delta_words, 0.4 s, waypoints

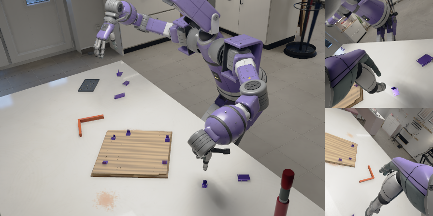R -309 667 1571, 0 100 0, -54 0 -84, 96, tips 15 -12 123, 21 106 124, 4 106 125, -13 107 122. L 113 873 944, 1 100 5, -9 5 -99, 11, tips 15 -27 125, 15 -63 125, 6 -43 74, -10 -41 66. Base. Camera 983, -3 55 84, 100 6 0

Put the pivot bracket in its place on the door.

R right 0 L down 35 tipaway 0 close 11t500498500i499499500m500500500r500500500 B500500500
